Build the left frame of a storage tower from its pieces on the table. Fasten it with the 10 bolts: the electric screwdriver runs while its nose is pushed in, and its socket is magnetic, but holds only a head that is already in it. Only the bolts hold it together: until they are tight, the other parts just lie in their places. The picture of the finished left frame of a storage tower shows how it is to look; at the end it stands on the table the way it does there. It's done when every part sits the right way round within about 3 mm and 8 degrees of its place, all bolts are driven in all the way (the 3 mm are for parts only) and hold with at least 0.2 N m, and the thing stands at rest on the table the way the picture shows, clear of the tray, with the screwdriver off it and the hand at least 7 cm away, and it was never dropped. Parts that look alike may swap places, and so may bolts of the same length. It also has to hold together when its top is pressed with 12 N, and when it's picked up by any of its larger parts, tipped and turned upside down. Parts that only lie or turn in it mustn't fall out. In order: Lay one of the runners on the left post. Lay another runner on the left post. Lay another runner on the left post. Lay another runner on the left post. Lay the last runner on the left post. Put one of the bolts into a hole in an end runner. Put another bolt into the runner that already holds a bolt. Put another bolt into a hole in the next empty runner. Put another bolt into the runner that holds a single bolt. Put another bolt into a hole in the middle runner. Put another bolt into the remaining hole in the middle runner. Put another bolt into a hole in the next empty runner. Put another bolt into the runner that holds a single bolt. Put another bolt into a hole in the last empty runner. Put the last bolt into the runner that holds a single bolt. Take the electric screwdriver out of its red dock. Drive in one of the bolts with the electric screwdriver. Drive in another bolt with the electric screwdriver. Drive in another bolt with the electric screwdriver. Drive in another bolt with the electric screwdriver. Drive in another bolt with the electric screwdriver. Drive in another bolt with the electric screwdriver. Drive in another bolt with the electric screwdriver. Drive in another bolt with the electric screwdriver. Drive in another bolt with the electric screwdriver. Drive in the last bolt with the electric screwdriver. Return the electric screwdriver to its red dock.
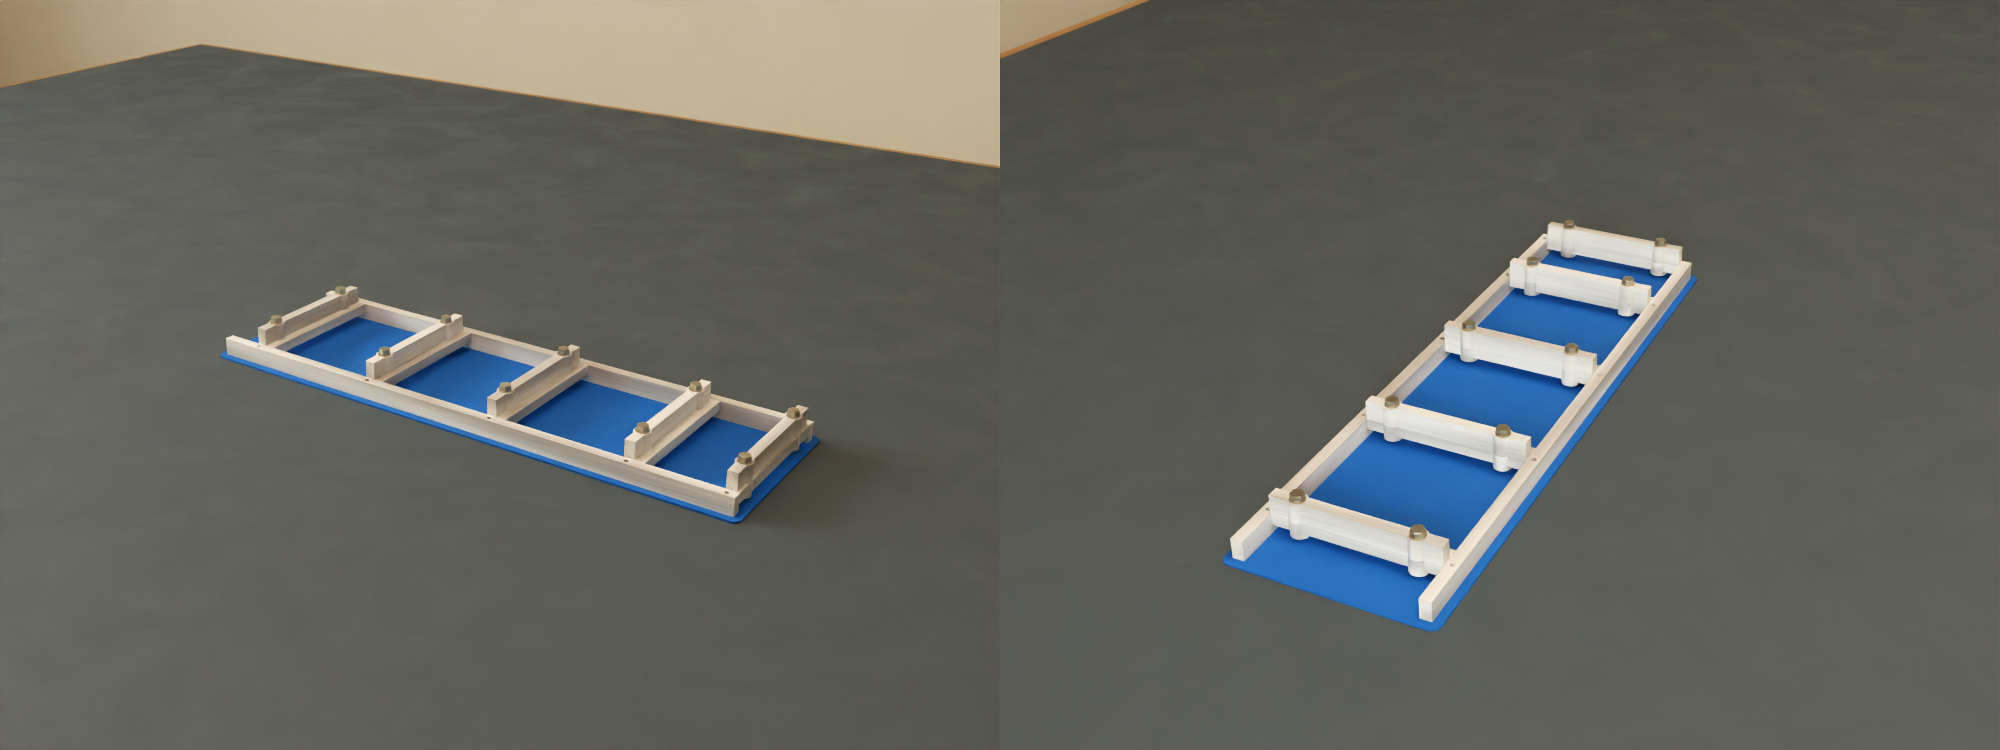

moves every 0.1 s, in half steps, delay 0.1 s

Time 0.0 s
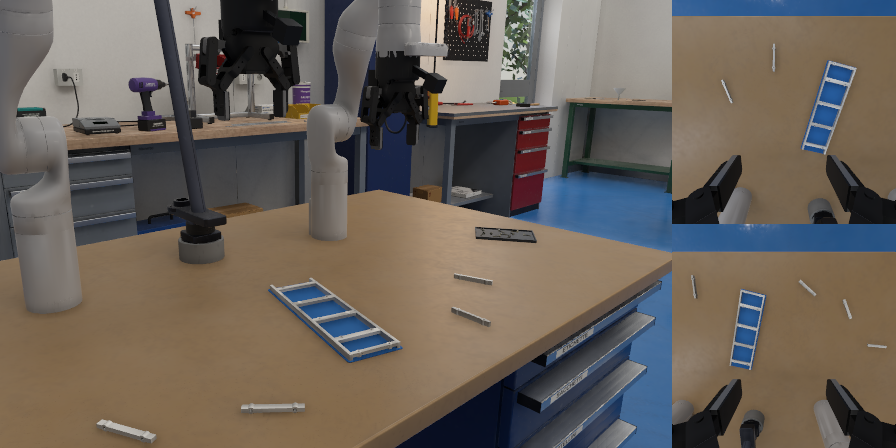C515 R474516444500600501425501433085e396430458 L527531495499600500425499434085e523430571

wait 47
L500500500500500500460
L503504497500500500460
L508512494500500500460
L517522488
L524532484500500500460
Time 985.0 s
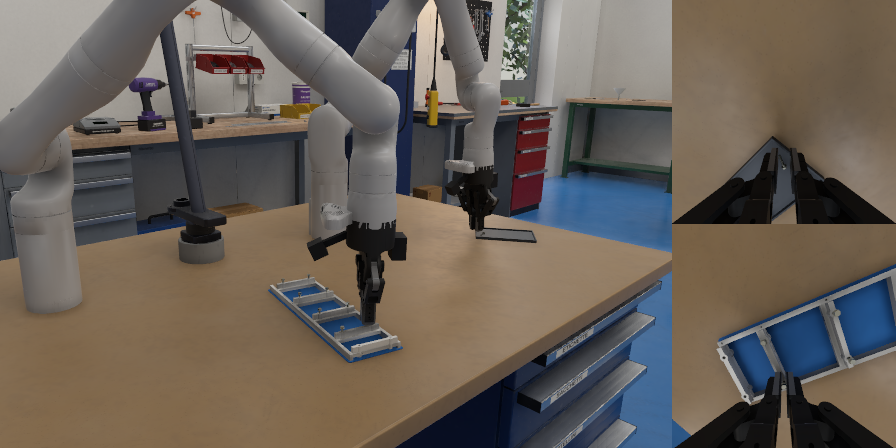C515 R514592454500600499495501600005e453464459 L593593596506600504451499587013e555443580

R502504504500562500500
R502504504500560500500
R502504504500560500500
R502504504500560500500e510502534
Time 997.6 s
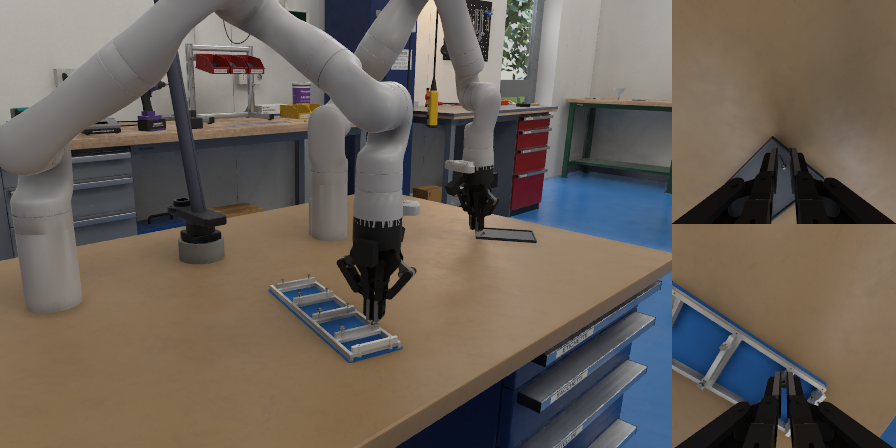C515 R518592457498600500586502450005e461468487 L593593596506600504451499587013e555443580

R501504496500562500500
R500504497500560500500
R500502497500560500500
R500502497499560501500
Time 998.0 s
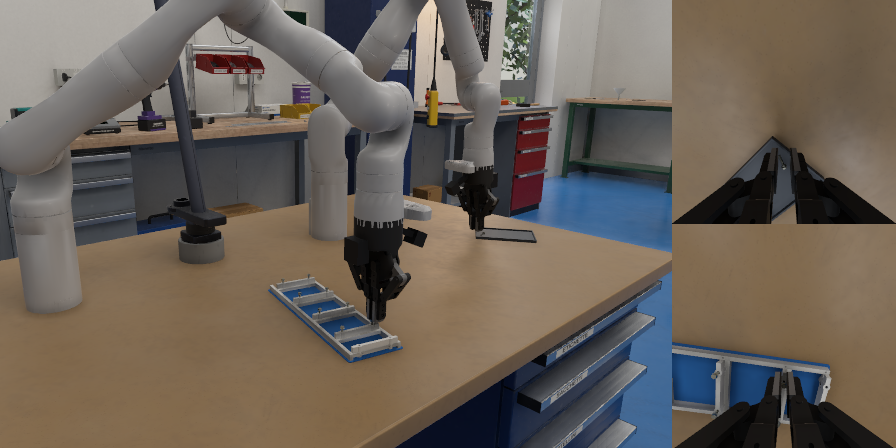C515 R519592456499600501555501417005e462470490 L593593596506600504451499587013e555443580

R500502497499562501500
R498502496500562500500
R498502496500560500500e511522529
R498502496501560501500e517538546
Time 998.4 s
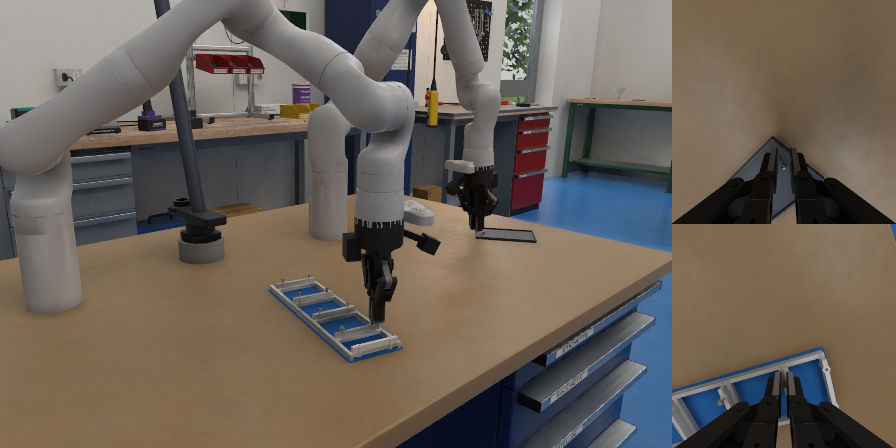C515 R520592454500600501513501401005e463472494 L593593596506600504451499587013e555443580

R498502496501562501500e522552556
R497502494500562500500e520558557
R498500496499554501500e516548545
R497502497499542501500
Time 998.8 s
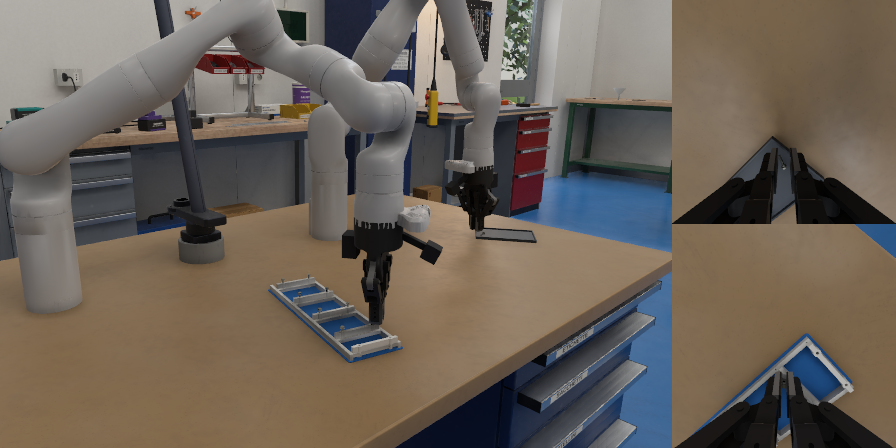C515 R519592453500600502468502405005e467482505 L593593596506600504451499587013e555443580

R499502499499526501500
hold
hold
hold
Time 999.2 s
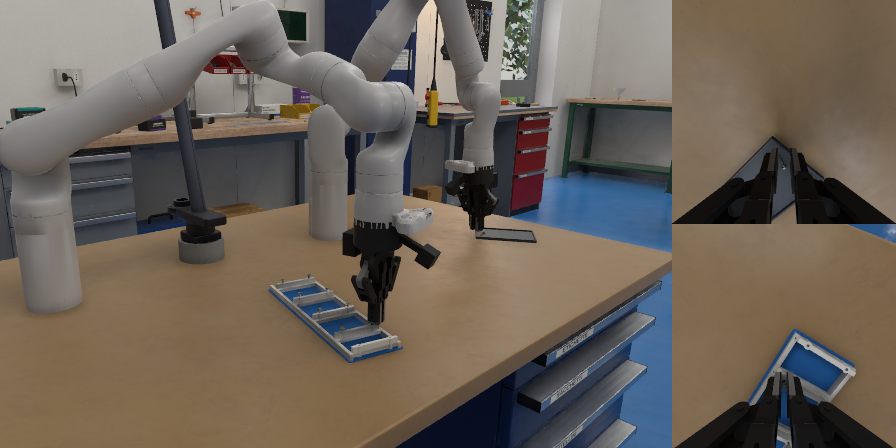C515 R519592452500600501449501414005e468485508 L593593596506600504451499587013e555443580

hold
hold
hold
hold
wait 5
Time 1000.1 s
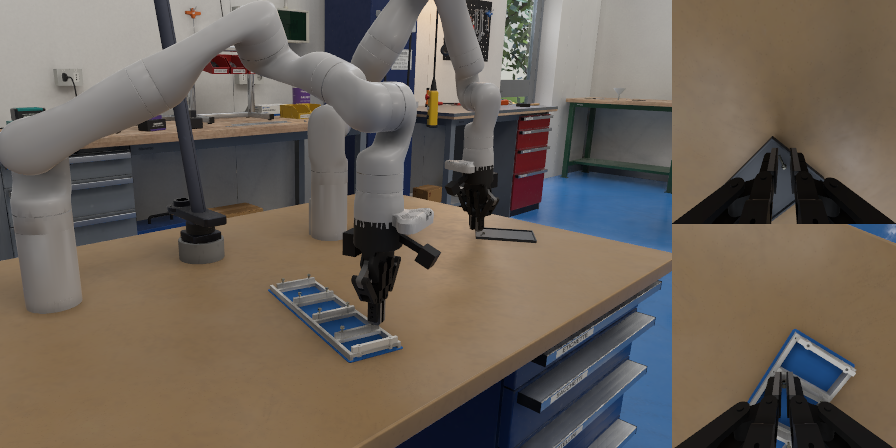C515 R519592452500600501449501414005e468485508 L593593596506600504451499587013e555443580

hold
hold
hold
hold
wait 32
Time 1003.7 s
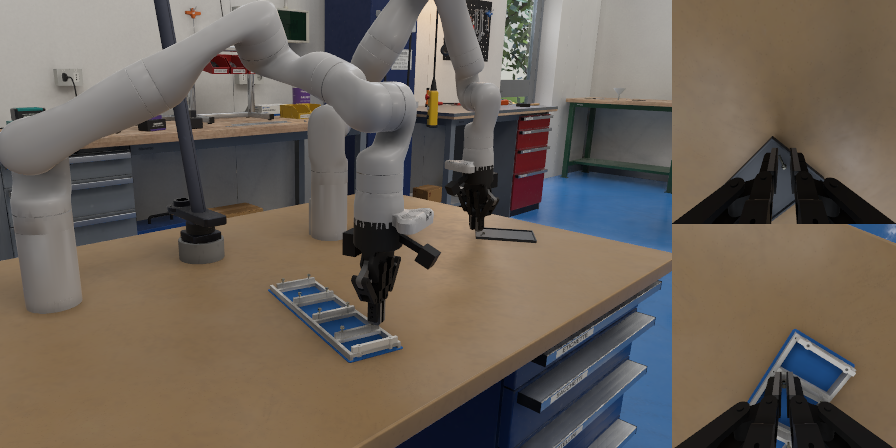C515 R519592452500600501449501414005e468485508 L593593596506600504451499587013e555443580

hold
hold
hold
hold
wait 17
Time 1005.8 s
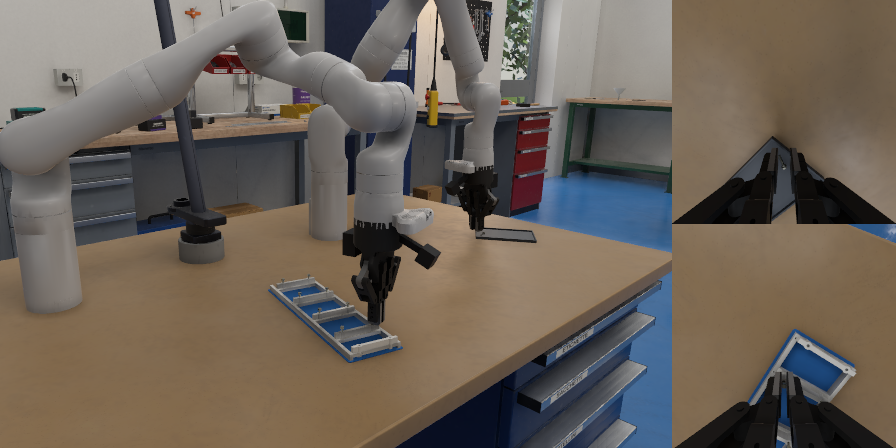C515 R519592452500600501449501414005e468485508 L593593596506600504451499587013e555443580

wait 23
L507502504
L517502508
L525504515500498500500
L527504518
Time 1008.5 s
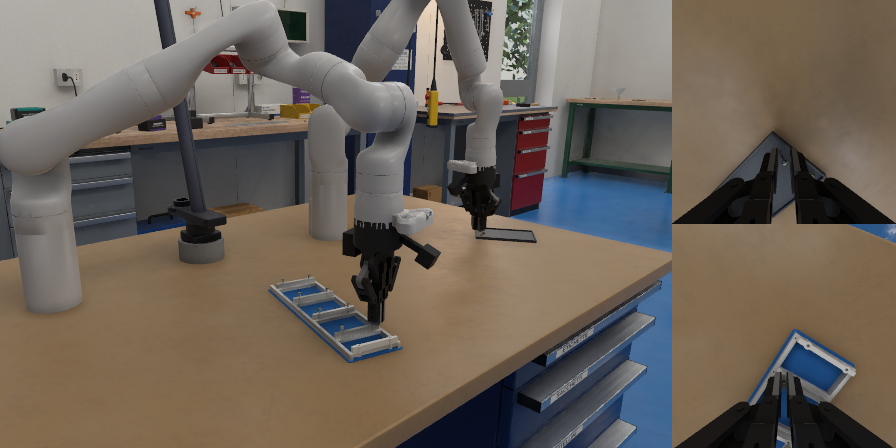C515 R519592452500600501449501414005e468485508 L595593597506600504451499587013e557443580

L526504516
L520502511
hold
hold
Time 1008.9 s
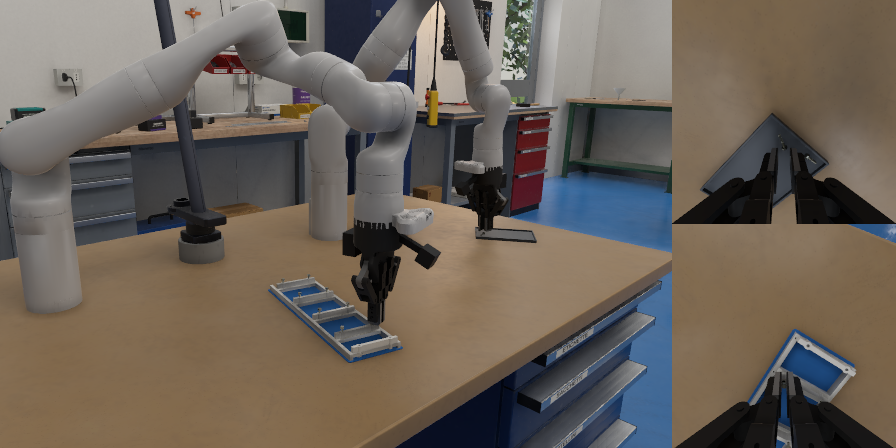C515 R519592452500600501449501414005e468485508 L600594599506600504450499587013e560445582

hold
hold
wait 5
L500502500
L500506500
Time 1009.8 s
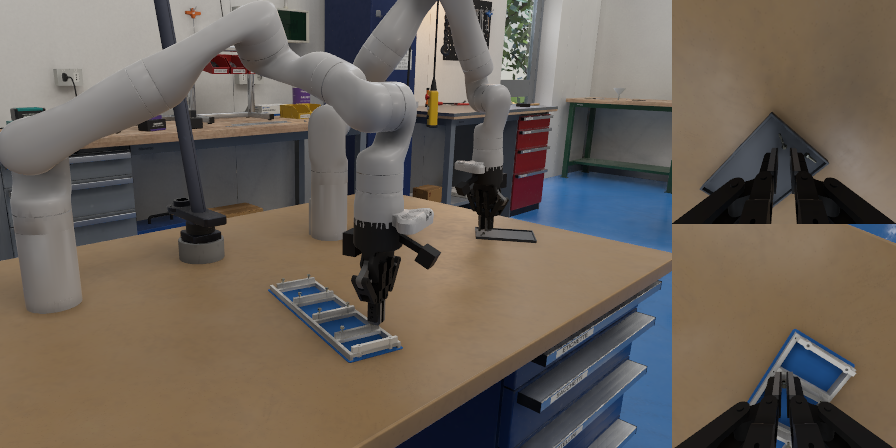C515 R519592452500600501449501414005e468485508 L600594600506600504450499587013e560445582

L500508500
L500508500
L500508500
L500508500
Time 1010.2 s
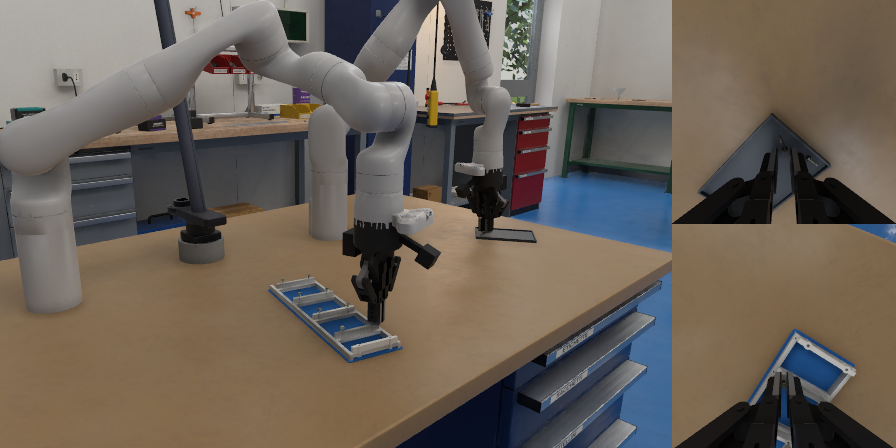C515 R519592452500600501449501414005e468485508 L600595599506600504450499587013e561446582

L500508500
L500508500
L500508500
R500500500 L500500500
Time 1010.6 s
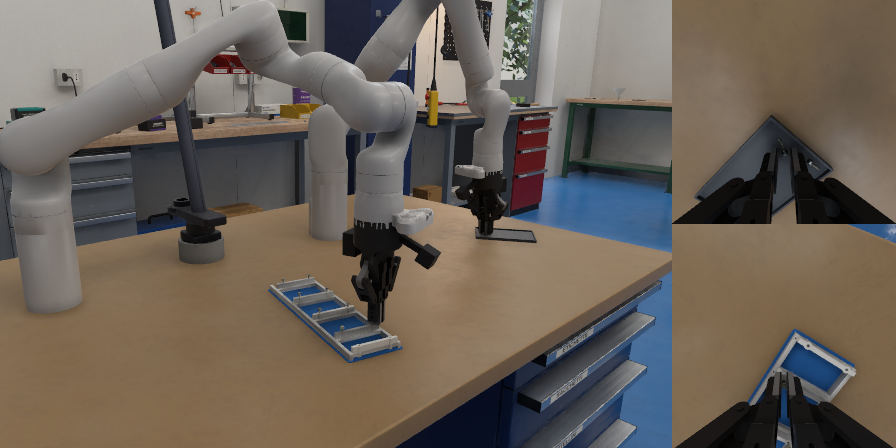C515 R519592452500600501449501414005e468485508 L600597599506600504450499587013e562447582

L501500501
hold
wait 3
L500500500500500500493
L501502501500500500493
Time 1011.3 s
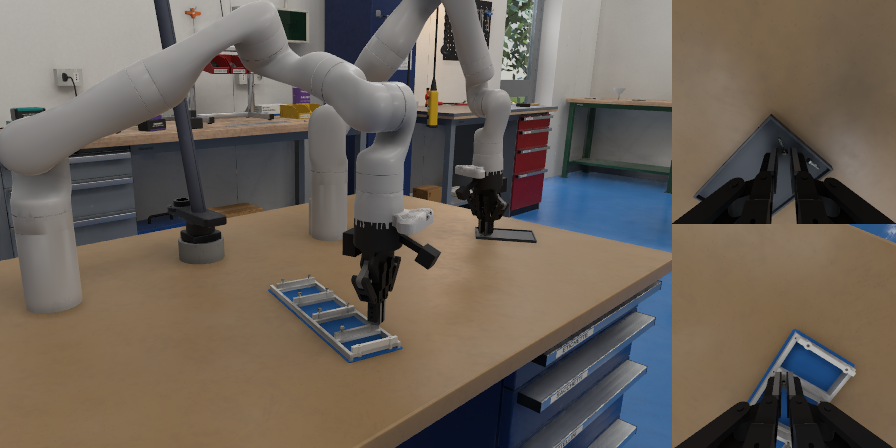C515 R519592452500600501449501414005e468485508 L600597600506600504450499587013e562447582

L501502501500500500493
hold
hold
hold
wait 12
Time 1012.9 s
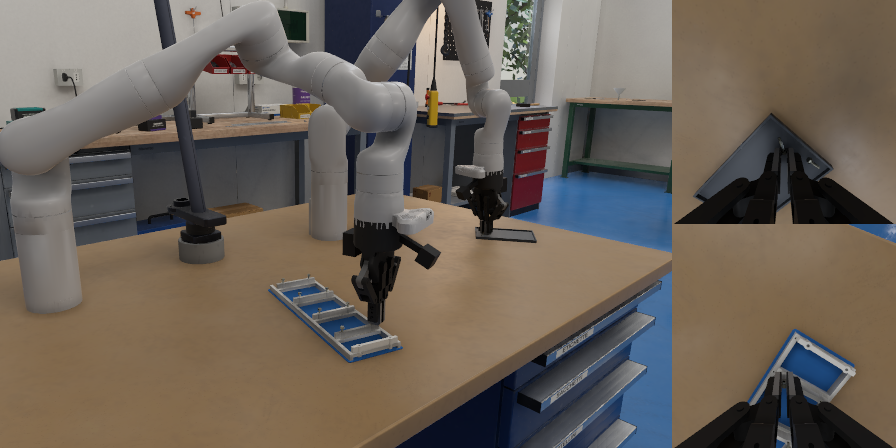C515 R519592452500600501449501414005e468485508 L600597600506600504450499587006e562447583

hold
hold
hold
hold
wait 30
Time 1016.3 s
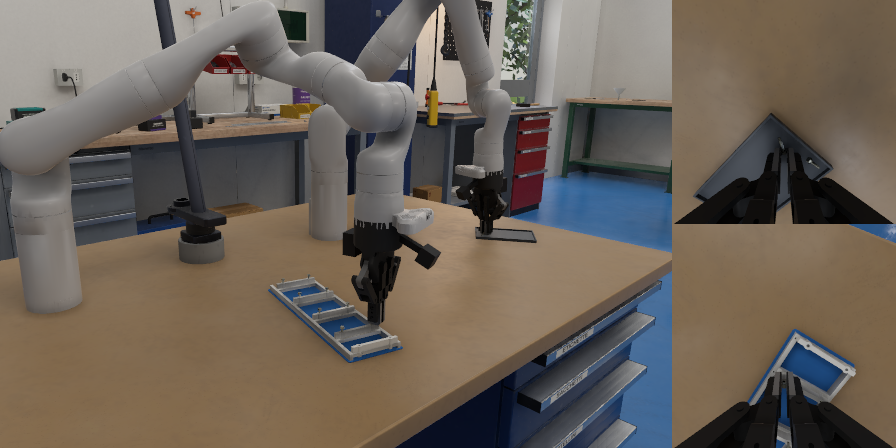C515 R519592452500600501449501414005e468485508 L600597600506600504450499587006e562447583

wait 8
L500500500
L503500500
L510498498
L520498497
L523500496
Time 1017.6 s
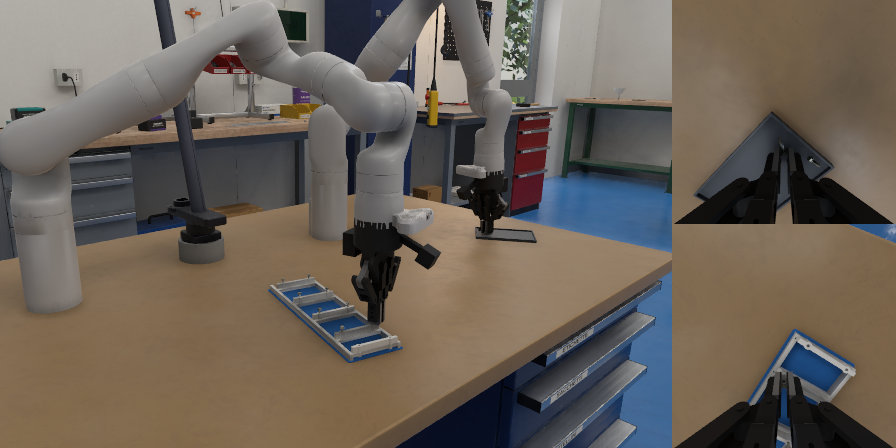C515 R519592452500600501449501414005e468485508 L601597600506600504450499586006e563447582

L517502497
L510504498
hold
L501502501500500500506
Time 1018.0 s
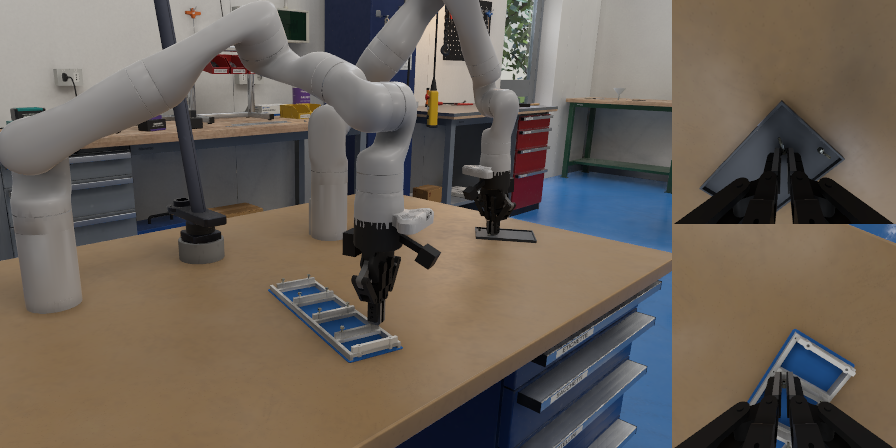C515 R519592452500600501449501414005e468485508 L605597599506600504450499587006e564449581

L500502500
hold
hold
hold
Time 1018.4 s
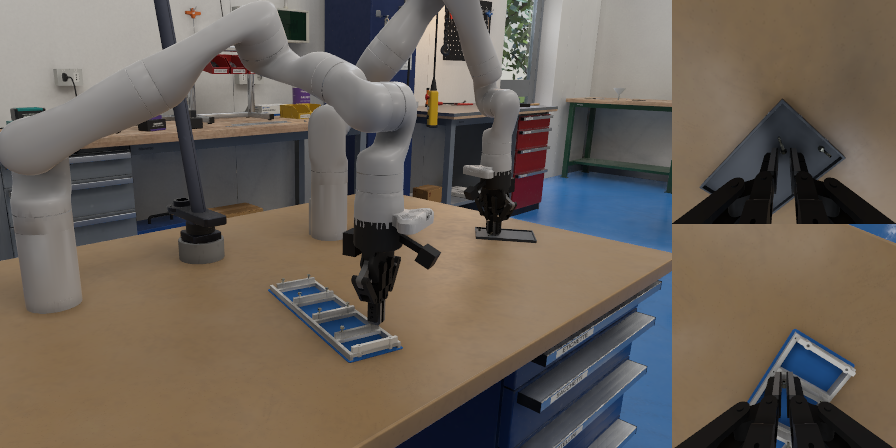C515 R519592452500600501449501414005e468485508 L605597599506600504450499587012e564449581

L499496501
L499490501
L500484500
L500484497500500500497
L497490497
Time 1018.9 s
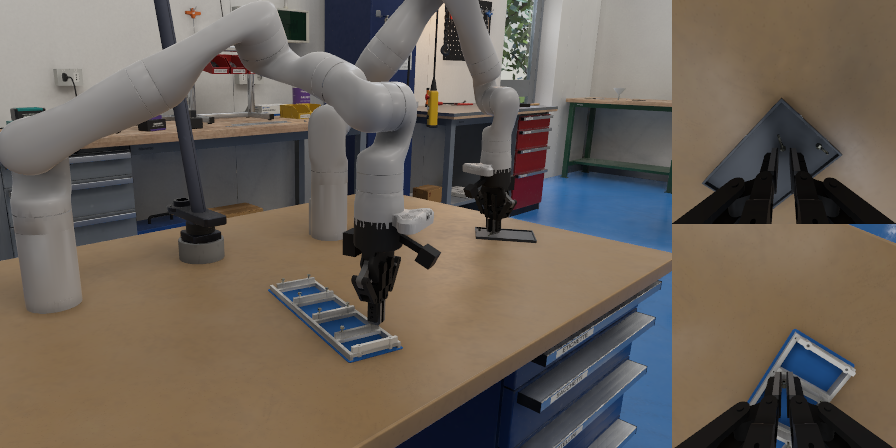C515 R519592452500600501449501414005e468485508 L605595599506600504450499586012e563448581

L491496495499500501500
L478500488497500506500
L471500484496500507500
L474500484496500507500
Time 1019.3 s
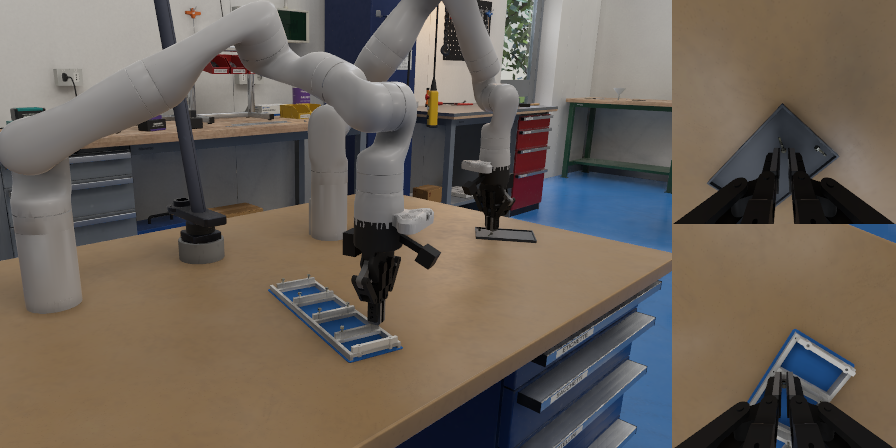C515 R519592452500600501449501414005e468485508 L603594598504600503450499586009e561447581

L481500488497500506500
hold
L496502499499500501500
hold
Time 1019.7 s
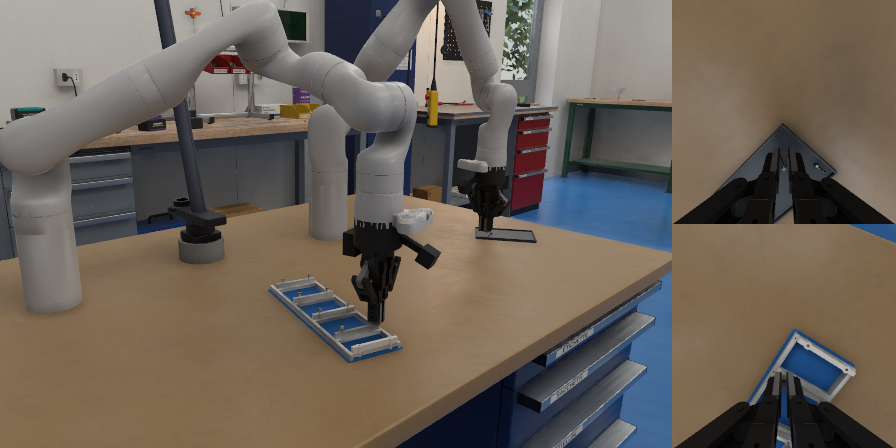C515 R519592452500600501449501414005e468485508 L599594595501600501450499587009e560446580

hold
hold
hold
hold
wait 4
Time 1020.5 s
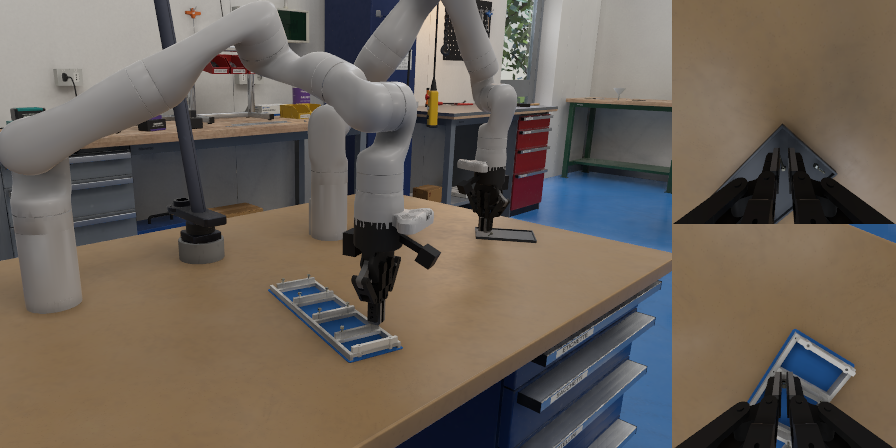C515 R519592452500600501449501414005e468485508 L599594595500600501450499586009e561446581

hold
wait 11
L501500499500496500500
L503500497500486500500
L506502497500476500500
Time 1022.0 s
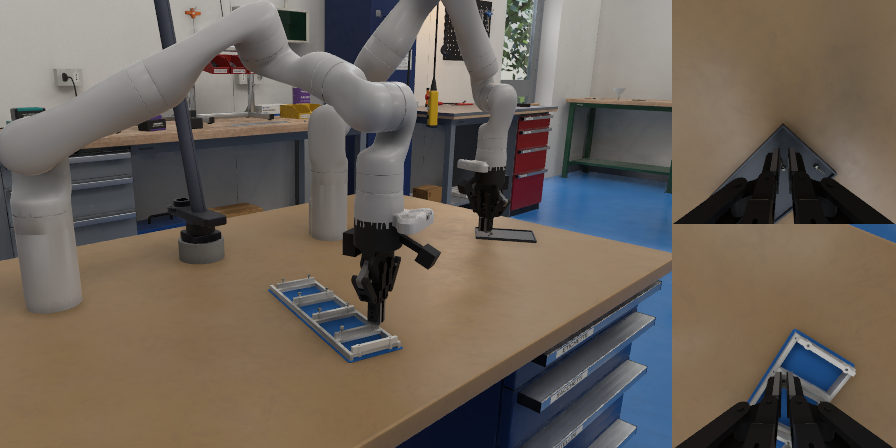C515 R519592452500600501449501414005e468485508 L599594595501600501448499585009e561446581

L508504500500468500500
L509506503500466500500
L507506501500470500500
L506506503500478500500
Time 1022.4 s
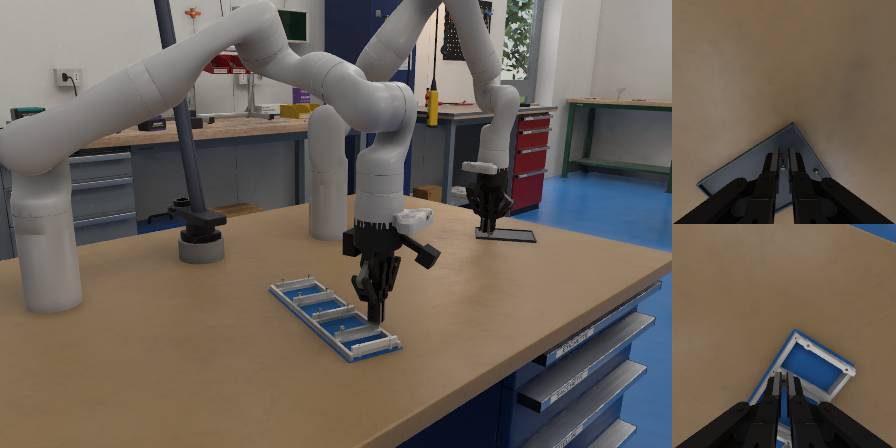C515 R519592452500600501449501414005e468485508 L600595595500600501430499571009e562448578

L503508500500488500500
L500508500
L500508500
L500506500
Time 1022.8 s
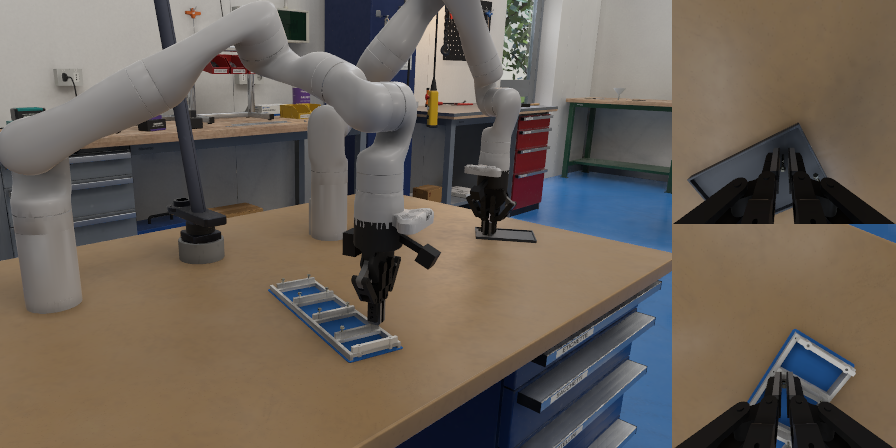C515 R519592452500600501449501414005e468485508 L601596595500600501424499566009e564449577

L500506500
L501506499
L500500500
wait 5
L500500500500500500495
L501500499
hold
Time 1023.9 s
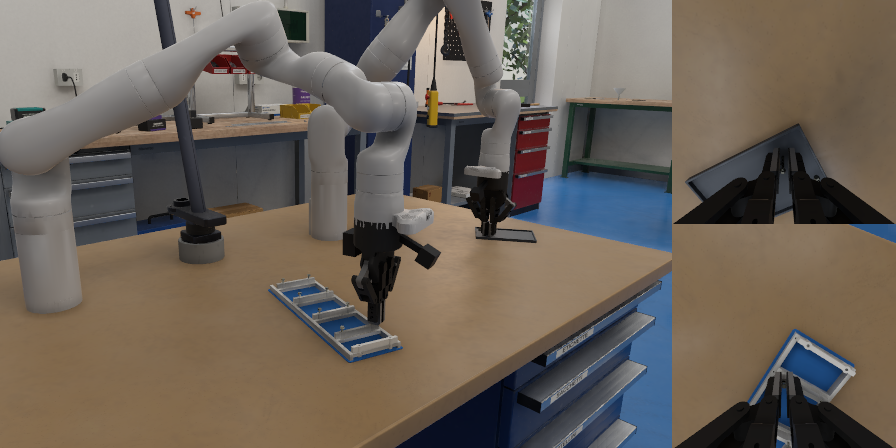C515 R519592452500600501449501414005e468485508 L601597595500600501424499566009e564450577

L500500500500500500490
hold
L500494500
L500500500
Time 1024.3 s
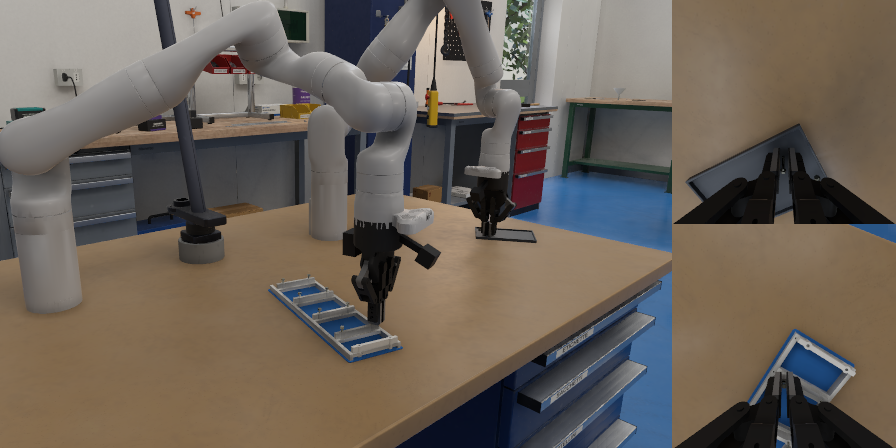C515 R519592452500600501449501414005e468485508 L601597595500600501424499566009e564450577

hold
hold
hold
hold
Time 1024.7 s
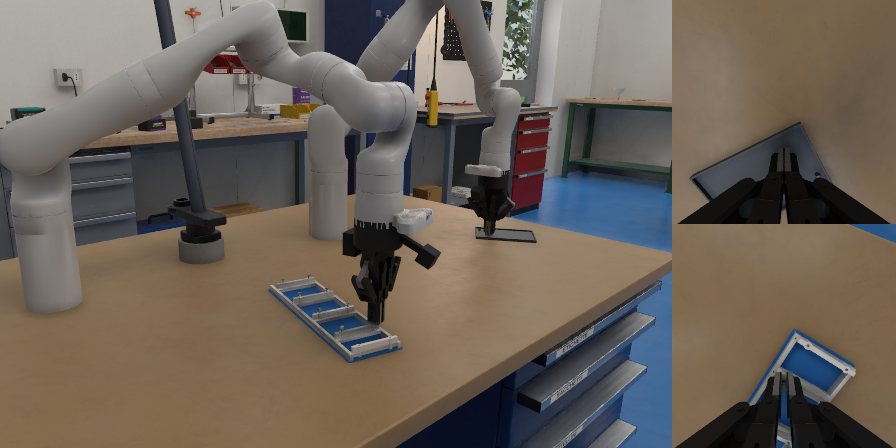C515 R519592452500600501449501414005e468485508 L601596595501600501424500566000e564449577

hold
hold
hold
hold
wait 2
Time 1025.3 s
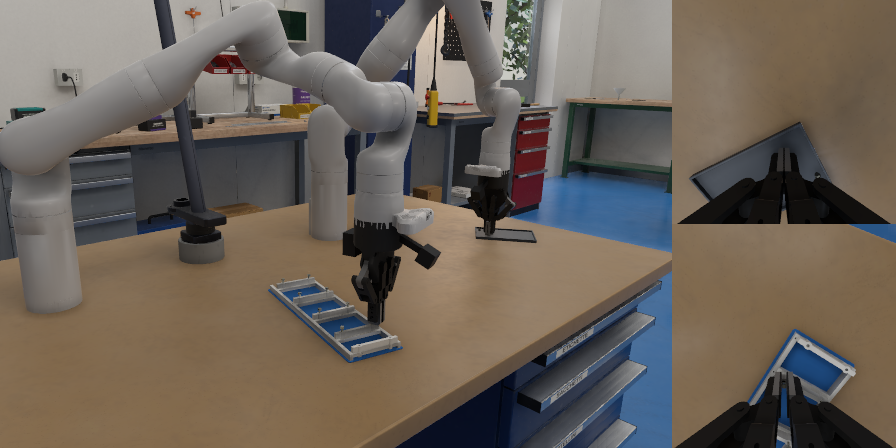C515 R519592452500600501449501414005e468485508 L601596595501600501424500566000e564449577

L497506500501500501514
L497506500501500501504
L497504500499500501500
L499494499
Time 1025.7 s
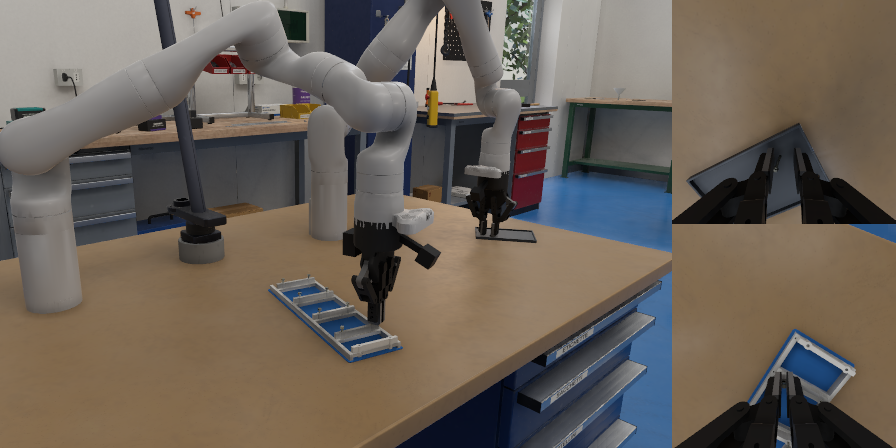C515 R519592452500600501449501414005e468485508 L601597595500600502424499566020e564450576

L497486500
L489486500
L483490501
L490494499
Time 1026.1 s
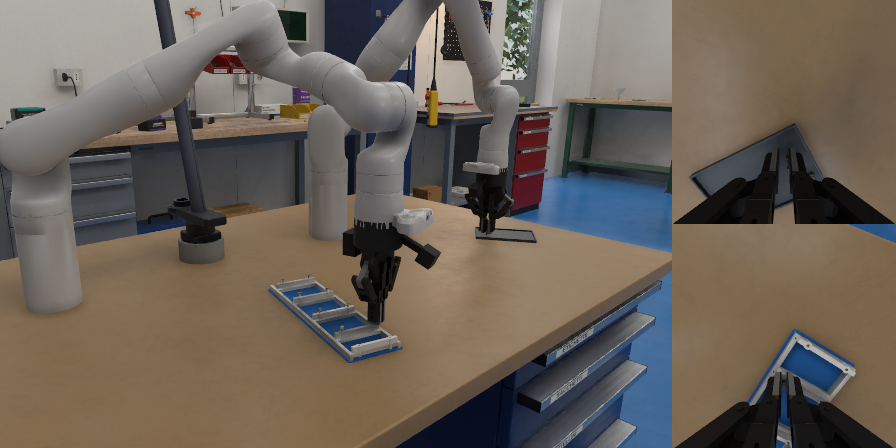C515 R519592452500600501449501414005e468485508 L599594595500600501424500565010e562448577

hold
hold
hold
hold
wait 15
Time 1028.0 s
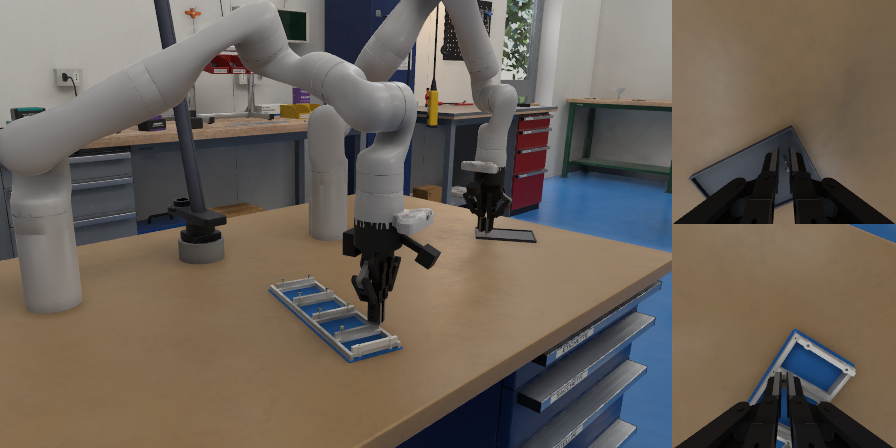C515 R519592452500600501449501414005e468485508 L598594595500600501424499565010e561447577

hold
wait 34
R500500500500500500514
R500500500500500500508
hold
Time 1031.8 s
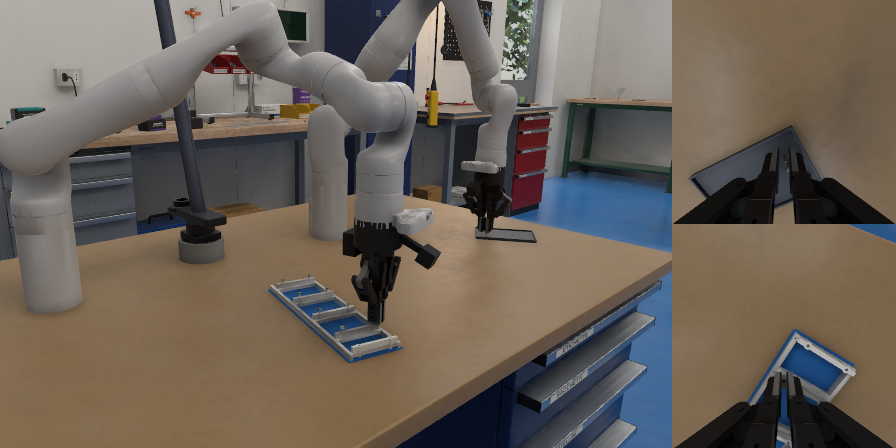C515 R519592452500600501449501414005e468485508 L598594595500600501424499565010e561447577

hold
hold
R500498500 L500494500500498500500
R500492500 L500488500500496500500
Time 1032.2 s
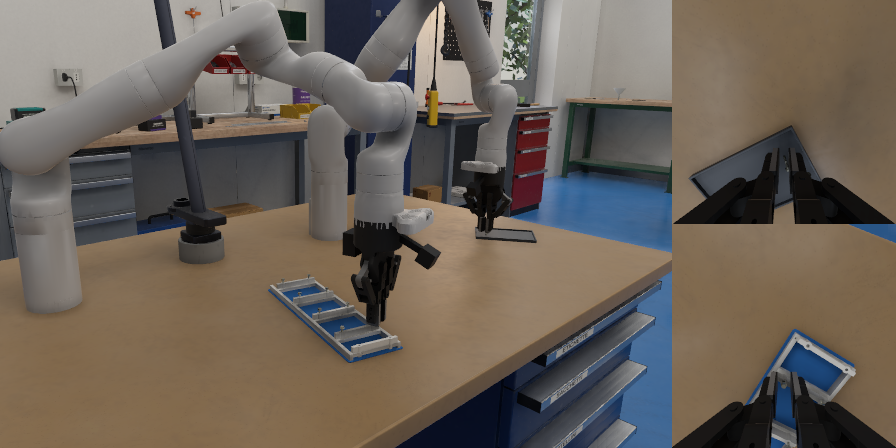C515 R519592452500600501449501414014e468485508 L598594595500600501424499565010e561447577

R497486500500498500500 L501482499500488500500
R494482500500496500500 L501478499500478500500
R486480500500490500500 L501482499500472500500
R477476498500482500500 L501492499500472500500
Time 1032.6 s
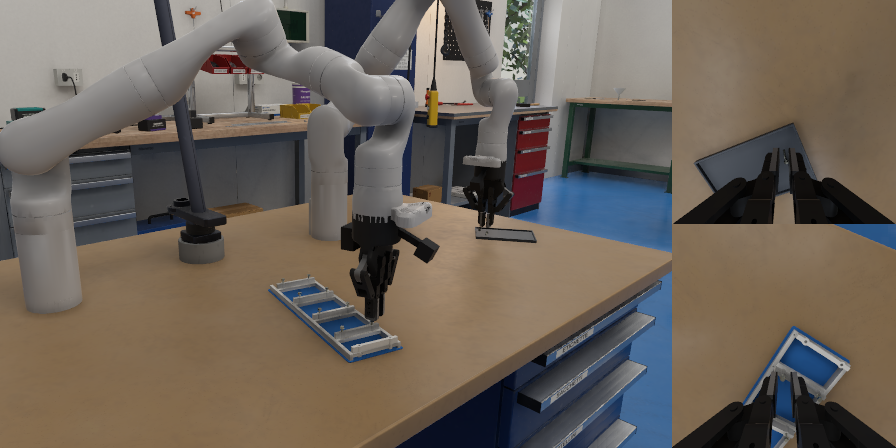C515 R518589452500600501451501413014e467484508 L598590595500600501417500556010e558446575

R466476498500472500500 L501506499501478501500
R455478499500464500500 L500518500501486501500
R445480497500456500500e463440493 L500522500500492500500
R433482498499450501500e451420470 L500518500
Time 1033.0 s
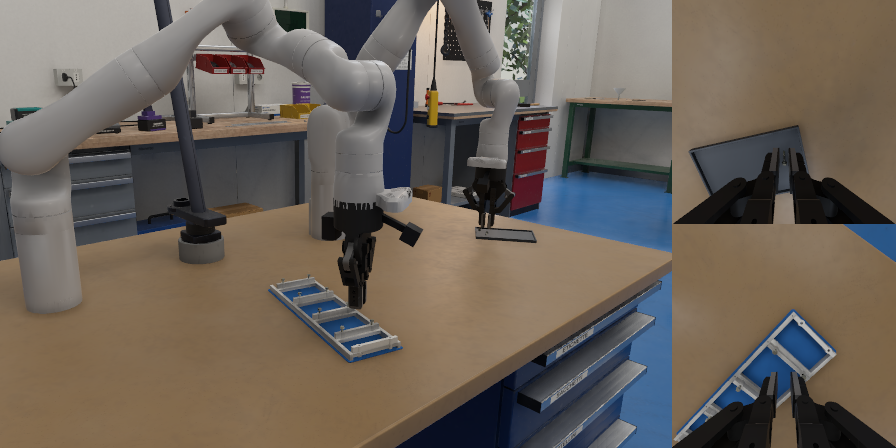C515 R510584452500600501472501404014e462476508 L598592595499600501410499544010e559447572

R428486495499446501500e440408449 L501510499
R429486496499442501500e433408437
R428488495499440501500e431418430
R428484498500440500500e429426430
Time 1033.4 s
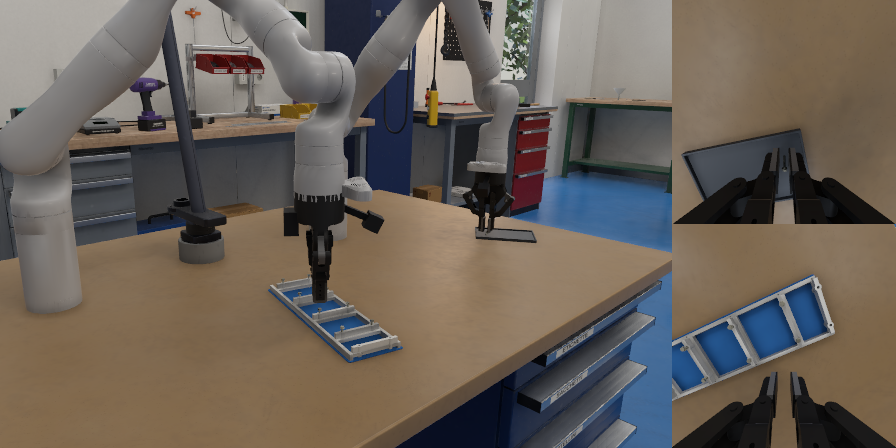C515 R495582452499600501513501401014e450457499 L599594595500600501410499543010e561448573

R428484495500442500500e427434429
R429484496499444501500e429444433
R431486495499446501500
R431488495500444500500
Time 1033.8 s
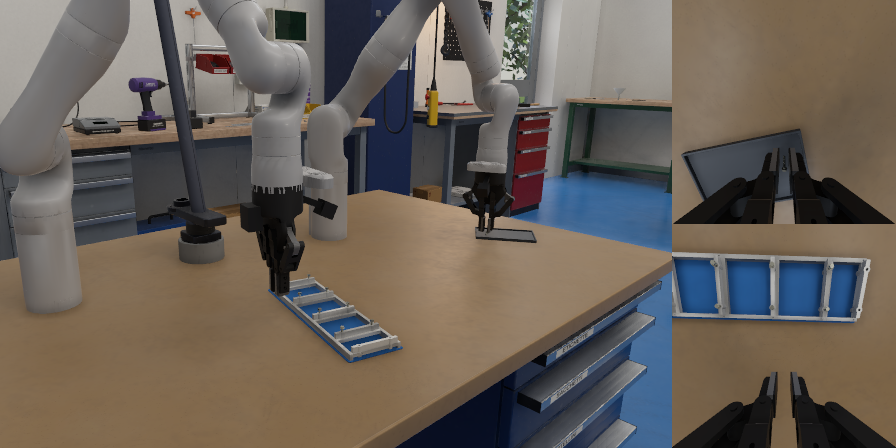C515 R480579452499600500554501416014e435443483 L599594595500600501410499543010e561448573

R428490495500444500500
R429488496500446500500e438470467
R429486496499446501500e431470454
R428486495499444501500e426474450
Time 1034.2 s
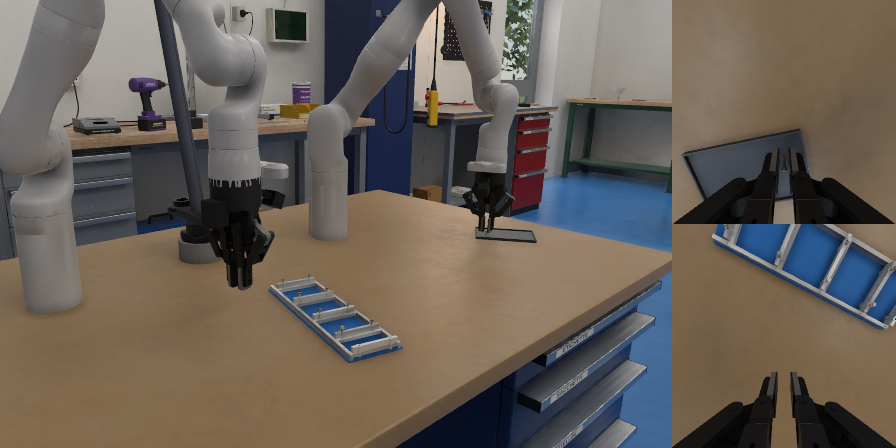C515 R464576451499600500583500445014e422436477 L599594595500600501410499543010e561448573

R428488495500444500500
R433490495500448500500e438482478
R440492496501454501500
R452492496501462501500
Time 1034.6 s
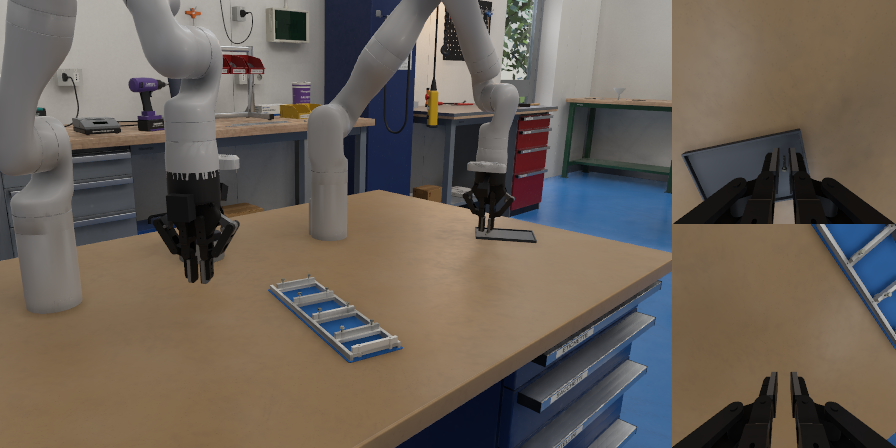C515 R449574450499600499598500482014e407431469 L599594595500600501410499543010e561448573

R462494497500472500500
R474494498500482500500
R484496499499488501500
R493498499
